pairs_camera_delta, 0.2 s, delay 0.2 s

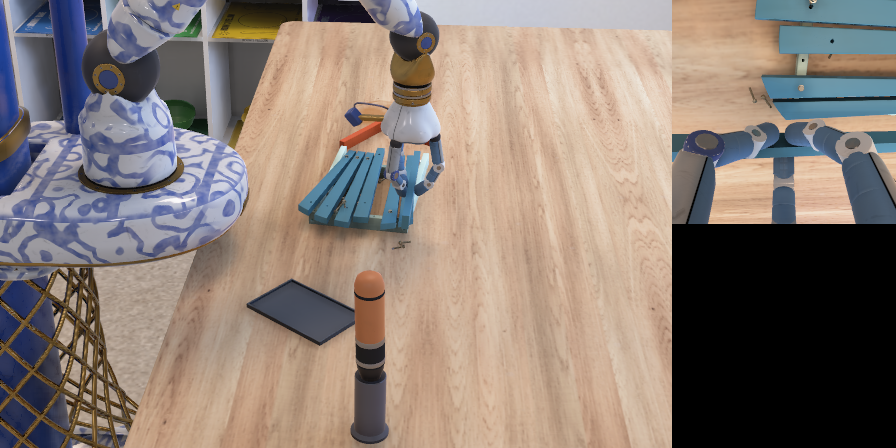R 115 -60 1792, -1 88 48, 61 -38 70, 11, tips 0 -13 145, 10 4 145, -14 8 146. Base. Camera 903, 0 -88 -48

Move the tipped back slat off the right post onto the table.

position x=+61 y=-23 z=+45 rotation rx=+0.1 ry=+0.3 rz=-0.3 grip=-11 thumb thumb_x=+0 thumb_y=+2 thumb_z=-1 index index_x=-5 index_y=+1 index_z=-2 middle middle_x=+8 middle_y=-4 middle_z=-4 | base forward=+0 left=+0 turn_left=+0.0
